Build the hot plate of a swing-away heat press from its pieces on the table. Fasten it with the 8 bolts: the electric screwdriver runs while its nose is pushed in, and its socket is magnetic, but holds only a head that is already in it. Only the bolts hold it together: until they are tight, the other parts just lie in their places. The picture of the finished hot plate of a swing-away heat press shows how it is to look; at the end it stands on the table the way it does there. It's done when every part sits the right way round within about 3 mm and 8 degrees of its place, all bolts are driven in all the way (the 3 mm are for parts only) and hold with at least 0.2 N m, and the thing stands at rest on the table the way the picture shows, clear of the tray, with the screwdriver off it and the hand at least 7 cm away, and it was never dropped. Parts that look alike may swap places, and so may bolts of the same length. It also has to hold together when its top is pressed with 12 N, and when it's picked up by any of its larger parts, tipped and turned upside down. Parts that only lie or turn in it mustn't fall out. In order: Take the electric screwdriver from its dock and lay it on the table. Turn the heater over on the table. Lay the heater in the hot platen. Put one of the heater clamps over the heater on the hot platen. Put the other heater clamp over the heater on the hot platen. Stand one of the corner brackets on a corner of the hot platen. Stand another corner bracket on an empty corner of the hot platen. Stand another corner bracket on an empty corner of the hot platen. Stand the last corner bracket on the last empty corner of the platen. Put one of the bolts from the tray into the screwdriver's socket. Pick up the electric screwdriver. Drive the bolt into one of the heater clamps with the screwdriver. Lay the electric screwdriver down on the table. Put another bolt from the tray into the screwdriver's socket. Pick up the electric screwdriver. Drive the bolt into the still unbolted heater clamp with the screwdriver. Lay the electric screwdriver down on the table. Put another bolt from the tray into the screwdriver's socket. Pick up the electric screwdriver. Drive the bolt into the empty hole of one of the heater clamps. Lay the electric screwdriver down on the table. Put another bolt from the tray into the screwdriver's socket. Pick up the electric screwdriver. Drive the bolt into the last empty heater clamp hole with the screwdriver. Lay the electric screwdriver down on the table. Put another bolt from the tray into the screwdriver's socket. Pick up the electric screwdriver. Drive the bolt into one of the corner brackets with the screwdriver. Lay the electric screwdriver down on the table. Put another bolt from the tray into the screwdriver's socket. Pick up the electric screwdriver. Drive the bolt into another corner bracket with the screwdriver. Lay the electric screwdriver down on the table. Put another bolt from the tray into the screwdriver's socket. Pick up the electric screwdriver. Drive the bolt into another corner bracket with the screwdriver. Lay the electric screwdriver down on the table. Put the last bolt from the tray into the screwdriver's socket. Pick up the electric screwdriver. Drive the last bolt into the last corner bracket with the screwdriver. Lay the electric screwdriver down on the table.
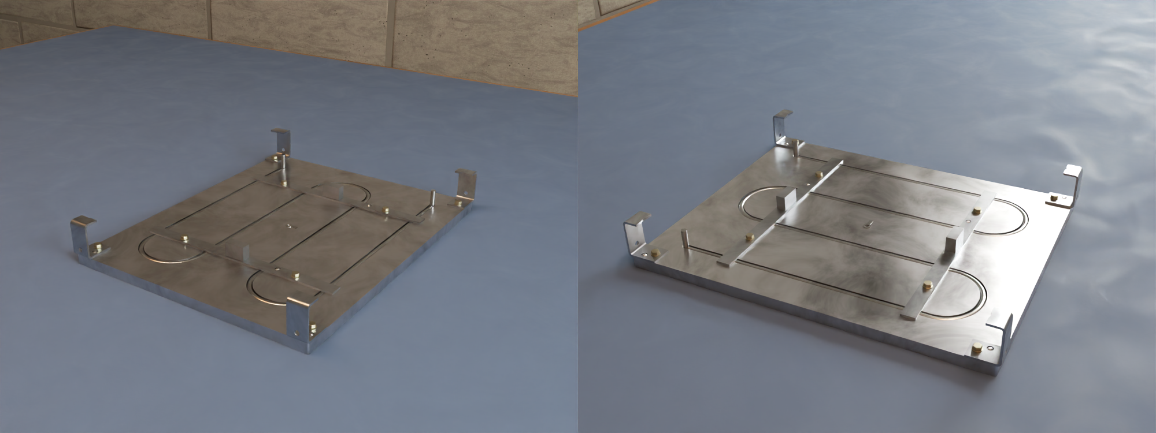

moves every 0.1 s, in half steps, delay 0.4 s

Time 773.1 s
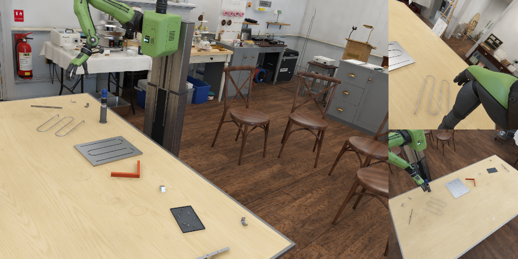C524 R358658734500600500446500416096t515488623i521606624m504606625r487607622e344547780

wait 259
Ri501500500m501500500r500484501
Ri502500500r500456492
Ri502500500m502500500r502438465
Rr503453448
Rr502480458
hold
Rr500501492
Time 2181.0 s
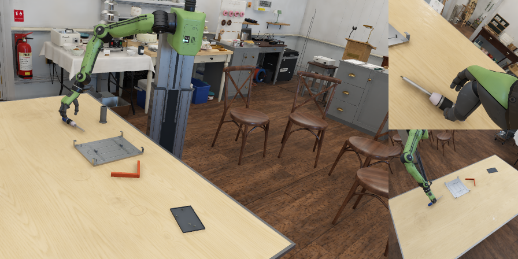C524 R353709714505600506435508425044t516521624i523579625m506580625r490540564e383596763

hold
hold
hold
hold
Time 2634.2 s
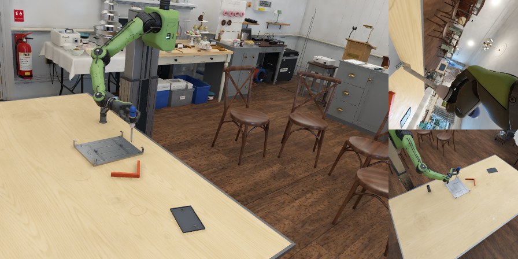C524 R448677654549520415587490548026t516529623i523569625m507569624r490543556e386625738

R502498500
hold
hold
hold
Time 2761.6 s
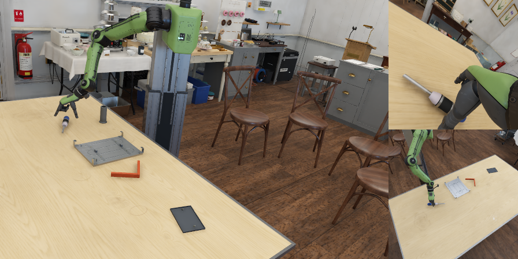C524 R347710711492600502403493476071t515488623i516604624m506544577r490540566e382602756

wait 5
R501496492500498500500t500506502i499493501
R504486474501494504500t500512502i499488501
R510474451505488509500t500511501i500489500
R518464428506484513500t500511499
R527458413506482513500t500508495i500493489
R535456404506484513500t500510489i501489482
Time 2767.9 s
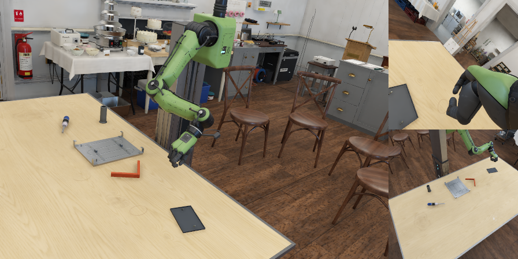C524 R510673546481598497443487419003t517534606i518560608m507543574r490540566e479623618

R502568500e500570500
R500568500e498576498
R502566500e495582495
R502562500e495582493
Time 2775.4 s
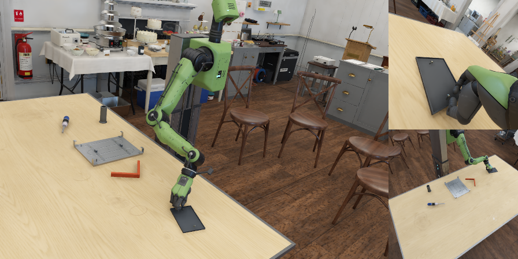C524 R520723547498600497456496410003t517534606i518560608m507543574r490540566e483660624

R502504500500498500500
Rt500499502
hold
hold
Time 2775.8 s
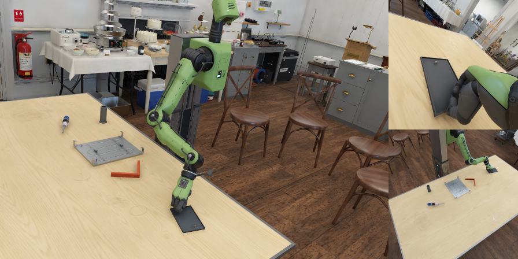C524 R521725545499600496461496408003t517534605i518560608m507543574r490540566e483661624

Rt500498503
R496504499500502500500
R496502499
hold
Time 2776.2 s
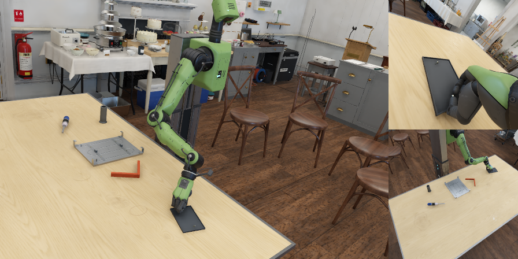C524 R522725545499600496462496408002t517535605i518560608m507543574r490540566e484661624

hold
Rt500497503
hold
hold
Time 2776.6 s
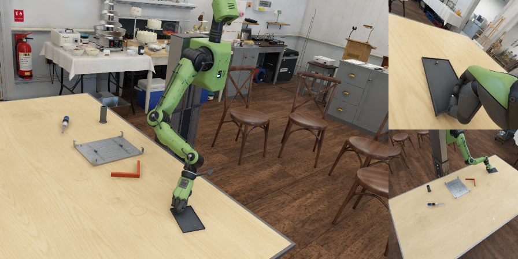C524 R522725545499600496462496408002t517535606i518560608m507543574r490540566e483661624

hold
Rt500503501i501495500
Rt500504500
Ri501494500
Rt500502500i500499499
hold
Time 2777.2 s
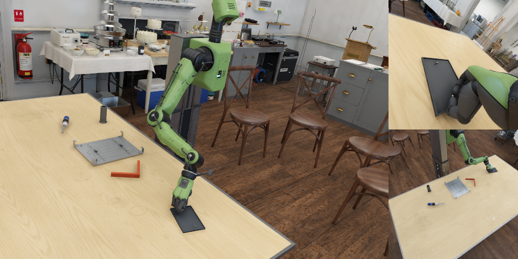C524 R522725545499600496462496408003t517534607i518559608m507543574r490540566e483661624

Rt500501501
Rt500501501
Rt500502501
Rt500502501
Rt500502501
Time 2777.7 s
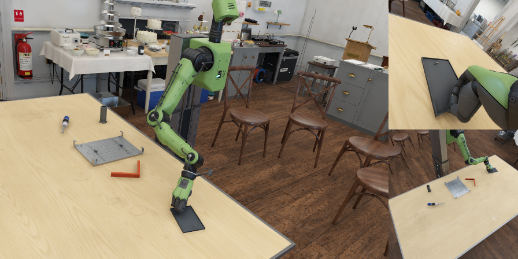C524 R521725545499600496461496408000t518539605i519556608m507543574r490540566e483661624

Rt500502501
Rt500499500i500497499m500500499
Rt500499500i501496498m500500497r500500497
hold
Rt500501500m500500497r500500497
Rm500500497r500500497
R500500500m500500497
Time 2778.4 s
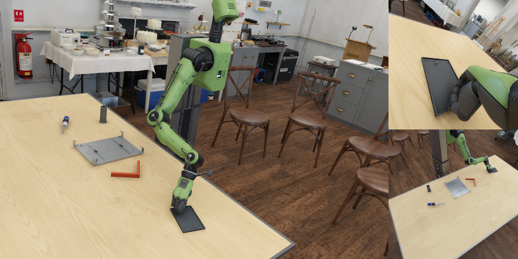C524 R521725545499600496461496408000t518542605i518557608m507543574r490540566e483661624

R503500496m500500497r500501498
R506500491500500500500i500497499r500501498
R506502489m500501498
R506502489r500501499
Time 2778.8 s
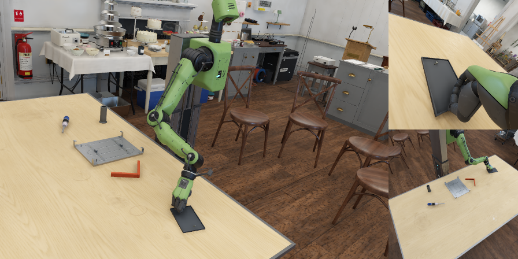C524 R521725545499600496461496408000t518541605i519556608m507544570r490540562e483661624

R504502489500498500500
R504500489
R504500487
R507502485
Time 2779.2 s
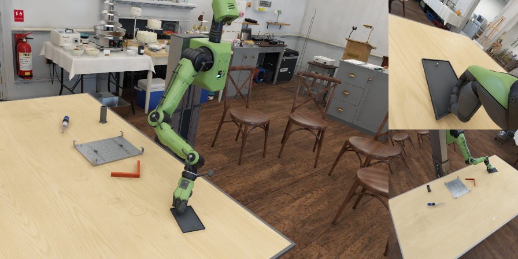C524 R522725544499600496462496408000t517541605i519555608m507544567r490541559e485661624

R506502487t501502499
R504502489500498500500
R502502490
hold
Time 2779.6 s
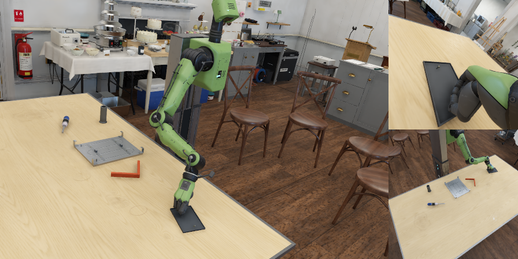C524 R523725541499600496462496407000t517541605i519555608m507545566r490542559e487661622

hold
hold
hold
hold
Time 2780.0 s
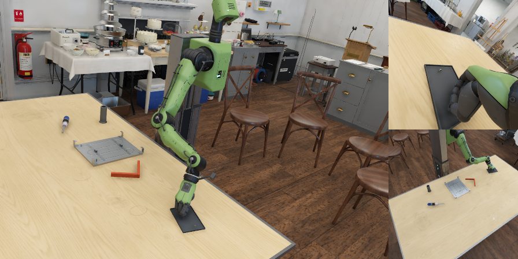C524 R524725539499600496463496407000t518541605i519555608m507545566r490542559e489661621

Rt500501500i500499500
Rt500499500i500501500
Rt500498500i500502500
Rt500496500i500503500
Rt500496501i499504500
Rt500496501
hold
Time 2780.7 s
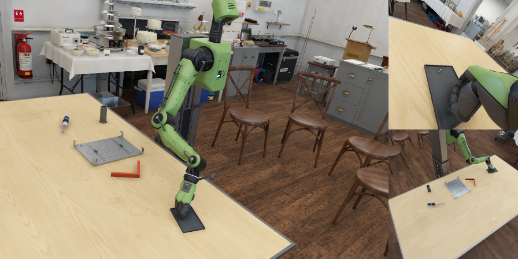C524 R525725539500600496463496407000t518541605i519555608m507545566r490542559e489661621

hold
hold
Rt500499500
hold
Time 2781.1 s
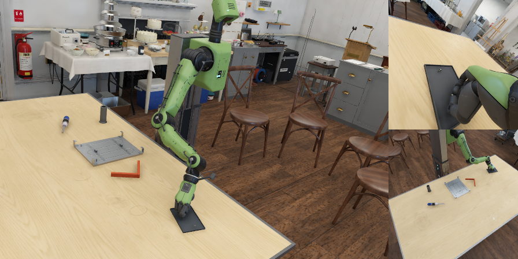C524 R524725539499600496463496407000t518537605i518559608m507545566r490542559e489661621

hold
Rm500499503r500499503
Rt500500501m500499505r500499504
Rm500499505r500499504
R500496502t500499501m500500502r500499503
R498488502498500502500m500500502
R493478505
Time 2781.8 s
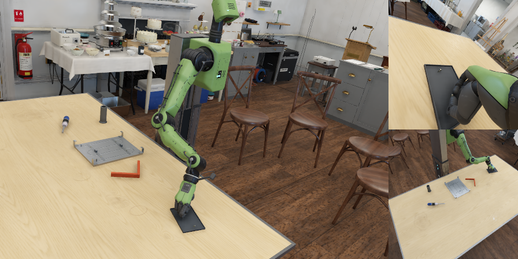C524 R524725539499600496463496407002t518535605i518560608m507544568r490541561e489661621

R488470508495502503500m499500502r500500501
R482468511495502505500m499500502r500500501
R478470512495502505500r500500501
R478474512495502503500r500500501
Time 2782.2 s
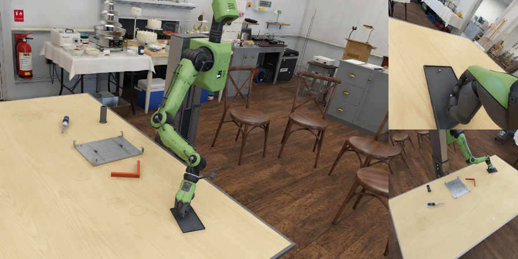C524 R524724539499600495463495407002t518534606i518560608m507543572r490540564e488661621

R482482513495502503500
R486490510
R495496503
hold
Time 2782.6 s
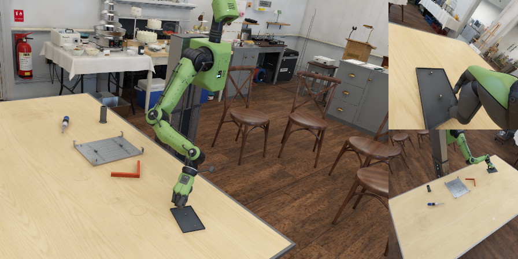C524 R520717541496600492462491408003t518534606i518560608m506543574r490540565e482658621

hold
hold
hold
hold
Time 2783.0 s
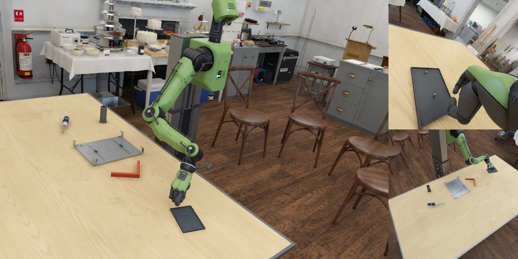C524 R518715542495599490462489408003t518534606i518560608m506543574r490540566e478656622

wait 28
Rt500502498i500498502
Rt500505493i499495511
Rt502509484i499492516
Rt503508479i499490512
Rt502505483
hold
Rt501501496i501497499
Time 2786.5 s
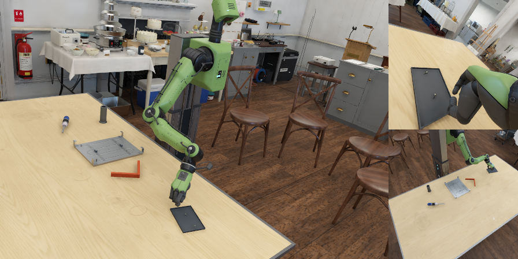C524 R518715542495599490462489408000t518536604i518559613m506543574r490540566e478657622

Rt501500498
hold
Rt500500499i500499500
Ri500498500
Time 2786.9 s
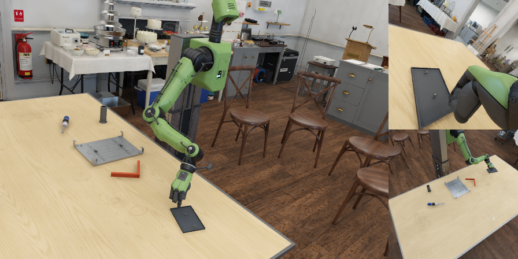C524 R518715542495599490462489408000t520544583i517549625m506543574r490540566e478657622

Ri499500500
Ri500501500
hold
R500498500498498500500
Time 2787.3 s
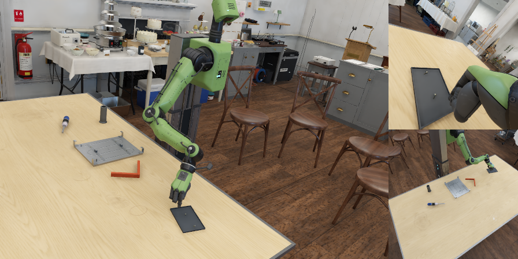C524 R518715542495599490462489408000t521544580i518548625m506543574r490540566e478657622

R505494497496490501500
R507488493494480501500
R510486490491474503500
R512486490491474503500
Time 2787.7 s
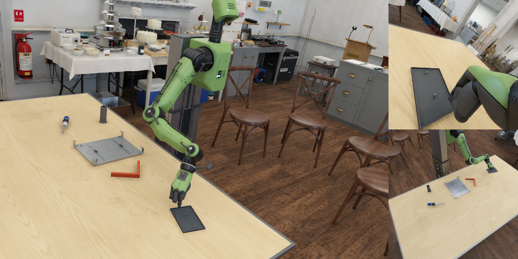C524 R518715542495599490462489408000t521544580i518548624m506543574r490540566e478657622

R512486488491474503500
R512486490491476503500
R507492493495484503500
hold
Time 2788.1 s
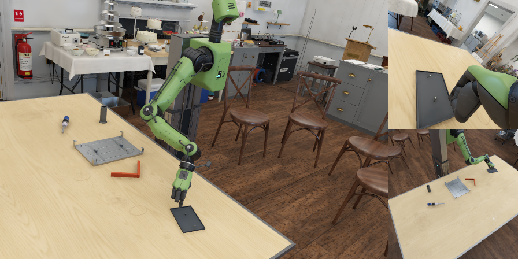C524 R519713540495599485476485404000t521544580i518548624m506543574r490540566e475655622

hold
hold
hold
hold
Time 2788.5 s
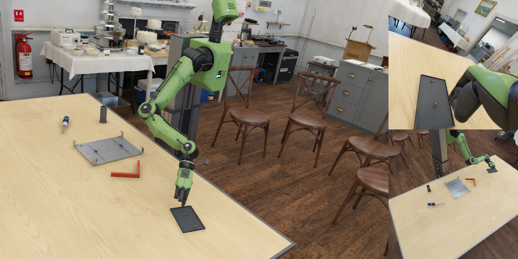C524 R521711538496598481490480402000t521544580i518548624m506543574r490540566e472652621

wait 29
R502502500
R508510499502500498500
R516518499
R523526496504498499500
R527530497505498497500
R525530498505498497500
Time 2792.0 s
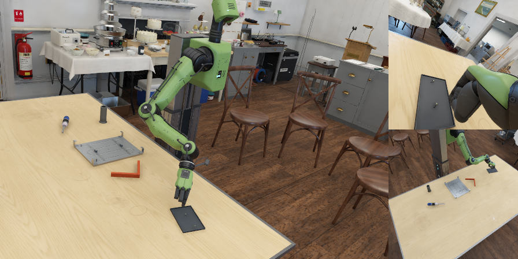C524 R521711538496598481490481402000t521544580i518548624m506543574r490540566e473653621

R518524499504498499500
R513520498
R508516499502500498500
R504516501
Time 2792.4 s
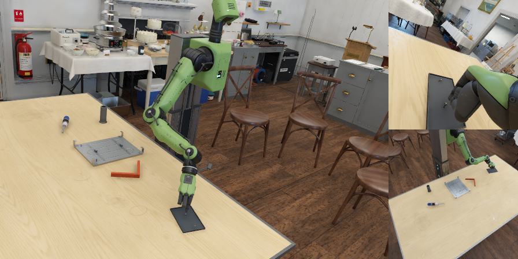C524 R526717538498599484490484402000t521544580i518548624m506543574r490540566e479657622

R498510500
R496504501i499503501
R493504503
R491504503
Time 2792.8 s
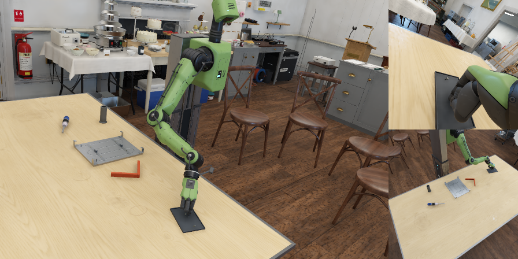C524 R529721537499599487491487401000t521544580i518548624m506543574r490540566e483660623

R490504500
R488504498500500502500
R486504498
R484504499i500501501
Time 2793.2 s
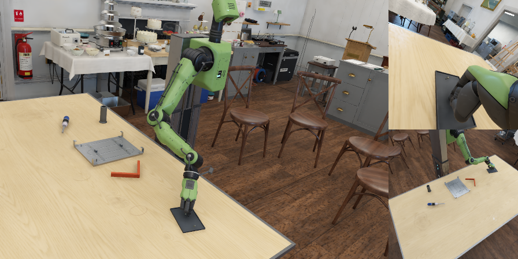C524 R528721538500599487491487401000t521544580i517549625m506543574r490540566e483660623

R483504503500500502500
R483504503i500499500
R485504504i500497499
R487504506500502500500
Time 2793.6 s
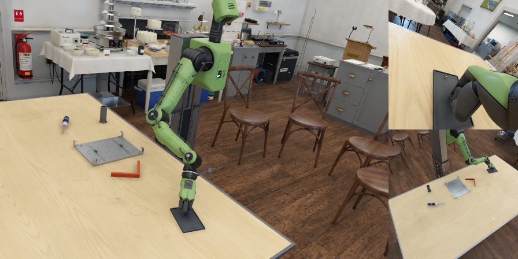C524 R526721537499599486491486401000t521544580i517549625m506543574r490540566e482659623

R486504508i500498499
R488502510
R490504510
R492504511i500498499
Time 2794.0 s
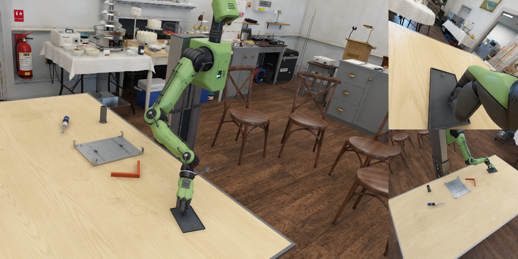C524 R524721538499599485491485402000t521544580i517548624m506543574r490540566e480658623

R495500507
R497496504500500502500
R498488498
R496480497498500502500i500501501
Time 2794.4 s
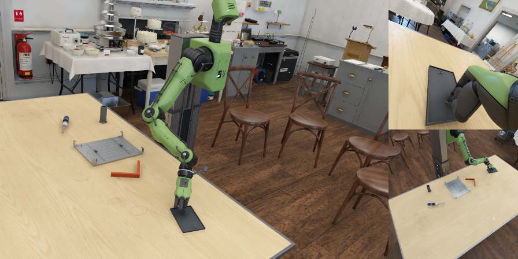C524 R522721540499599485490485402000t521544580i517546624m506543574r490540566e477657624

R488472500496502501500
R479464503494502501500i500502501
R475464504494500501500i499502501
R477468502494500501500
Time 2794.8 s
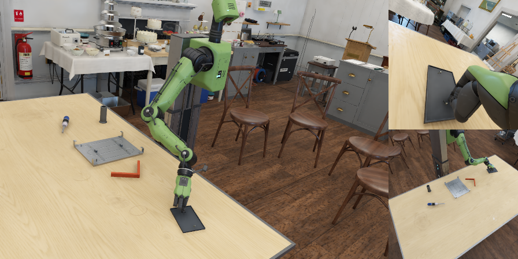C524 R521720540498599485491485402000t521544580i518544623m506543574r490540566e476657624

R484478501496500501500
R494488501
hold
hold
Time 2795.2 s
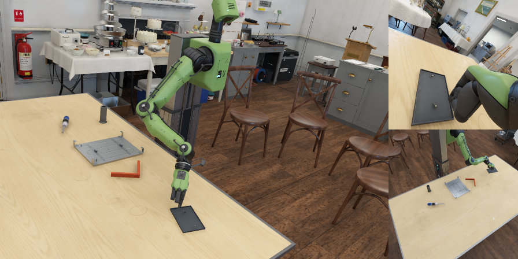C524 R517713540497598481490480402000t521544580i517547624m506543574r490540566e470651623

hold
hold
hold
hold
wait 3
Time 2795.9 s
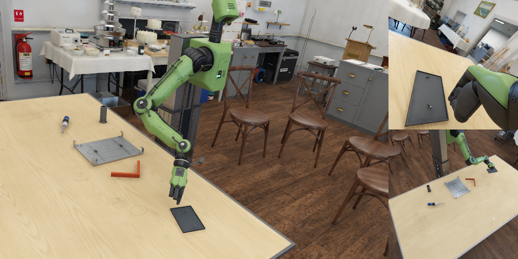C524 R516711540497598479490479403000t521544580i517547624m506543574r490540566e466648622

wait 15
Rt500500501i500503501
Rt499500512i498514504
Rt497486535i497535505
Rt495459542i498543502
Rt496448529i500542497
Rt497459509i500528495
Rt499479498
hold
hold
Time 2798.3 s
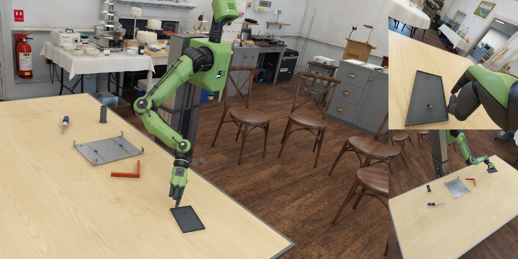C524 R516711540497598479490479403015t518531615i515578629m506543574r490540566e466648622

hold
hold
hold
hold
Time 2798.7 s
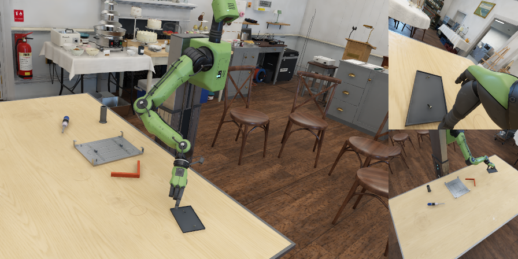C524 R516711540497598479490479403071t515489623i515605624m506543574r490540566e466648622

R500502502502506500500t500507501i500493501
R499510506506518499500t500511501i500488501
R500514510508526499500t500513501i500488501
R502514514510530500500t500511497i500492498
R502512514512530502500t500511491i500491489
R501512516512530502500t501513483i501488483
R504508513510524502500i501490485
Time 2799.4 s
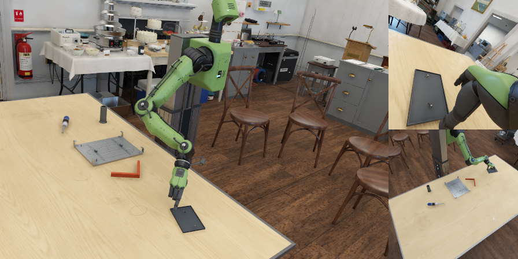C524 R516712541496598482482481403057t515497624i515594626m506543574r490540566e468650622

R503504507t500511491i501491492
Rt500510497i501490498
Rt501510499i502489500
Rt501509499i501488500
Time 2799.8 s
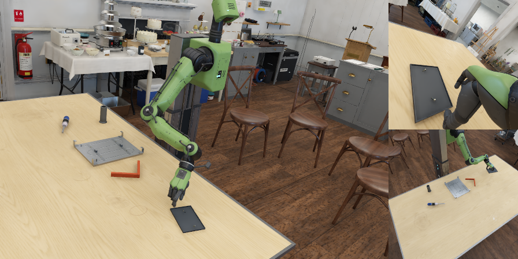C524 R516715545492599491462489408033t517513612i516579612m506543574r490540566e475655623

Ri501495500
Rt500504500i500495500
Rt500505500
Rt500498499i501494498
